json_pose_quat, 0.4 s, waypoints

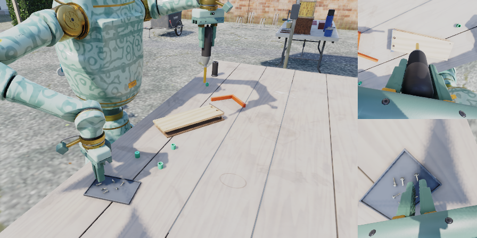R 321 -437 36, 0 -1 -100, -93 37 -1, 9. L 476 45 361, 0 0 -100, -57 -82 0, 36. Base. Camera 813 -886 577, -38 79 -48, 90 44 0
{"right": {"position": [0.321, -0.437, 0.036], "rotation": [0.003, 0.562, -0.827, 0.006], "gripper": 0.009}, "left": {"position": [0.476, 0.045, 0.361], "rotation": [0.001, 0.954, -0.300, -0.002], "gripper": 0.036}, "base": [0.000, 0.000, 0.000]}

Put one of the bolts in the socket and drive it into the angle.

{"right": {"position": [0.321, -0.437, 0.014], "rotation": [0.003, 0.555, -0.832, 0.001]}, "left": {"position": [0.475, 0.045, 0.362], "rotation": [0.002, 0.954, -0.301, -0.001], "gripper": 0.026}}
